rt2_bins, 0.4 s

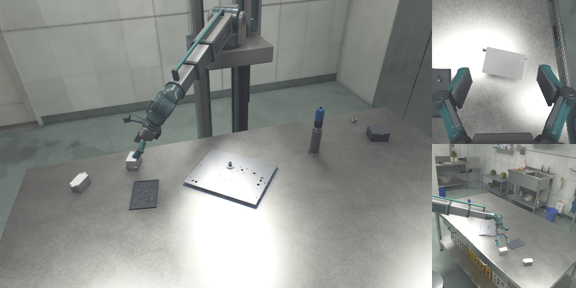R 568 -534 91, -17 -56 -81, -99 12 12, 86. Base. Camera 1682 -464 831, -80 19 -57, 25 97 -4

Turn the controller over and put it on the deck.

0 125 122 101 102 113 97 28 128 128 128
